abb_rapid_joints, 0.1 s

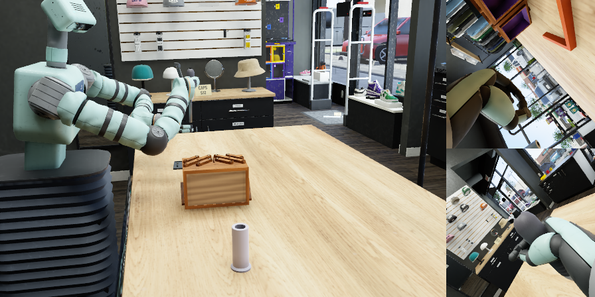R joints 68 13 -39 90 80 -36 88, 487 206 353, -40 92 3, 91 40 -7, 0, tips 11 47 98, 17 25 96, 5 35 64. L joints 63 50 -78 132 7 -100 40, 501 104 176, 89 42 -18, -43 91 0, 0, tips 15 -34 90, 16 -44 92, 5 -37 59. Torso joints 209. Base. Camera 354 -1507 543, 16 95 -27, 99 -17 -3
T_ROB_R: MoveAbsJ [68.2,13.3,-38.9,90.2,80.4,-35.7,87.6], vmax, fine, tool0;
T_ROB_R: g_MoveTo 0.0;
T_ROB_R: Set_thumb [10.9,46.5,97.6];
T_ROB_R: Set_index [17.3,25.2,95.8];
T_ROB_R: Set_middle [4.9,35.2,64.1];
T_ROB_L: MoveAbsJ [62.8,49.7,-78.4,132.0,7.4,-99.8,40.0], vmax, fine, tool0;
T_ROB_L: g_MoveTo 0.0;
T_ROB_L: Set_thumb [14.9,-33.9,90.5];
T_ROB_L: Set_index [15.8,-43.9,91.6];
T_ROB_L: Set_middle [5.5,-36.6,58.8];
Set_torso [208.9];
Set_base [0.0,0.0,0.0];

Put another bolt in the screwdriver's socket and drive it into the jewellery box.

T_ROB_R: MoveAbsJ [69.4,14.7,-38.5,88.8,89.8,-37.0,81.8], vmax, fine, tool0;
T_ROB_R: Set_thumb [18.8,58.7,91.5];
T_ROB_R: Set_index [19.5,18.1,90.8];
T_ROB_R: Set_middle [5.1,35.2,60.7];
T_ROB_L: Set_thumb [15.3,-34.9,90.3];
T_ROB_L: Set_index [15.8,-42.0,90.5];
T_ROB_L: Set_middle [5.4,-36.7,58.8];
Set_base [0.0,-0.1,0.0];
